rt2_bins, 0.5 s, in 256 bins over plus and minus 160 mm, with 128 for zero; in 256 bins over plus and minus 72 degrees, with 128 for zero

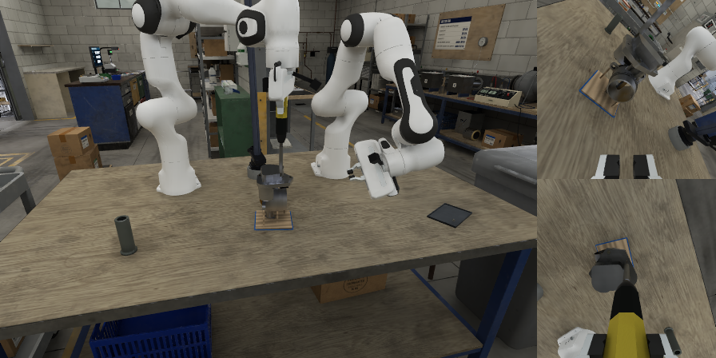R 465 -11 1163, 0 1 -100, 90 -43 0, 30. L 466 231 934, -24 -93 -29, -73 -3 68, 11. Camera 1310 -239 1325, -89 20 -40, 22 98 -1

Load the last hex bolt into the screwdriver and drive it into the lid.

0 128 127 120 128 128 128 255 140 177 120 169 169 161 221
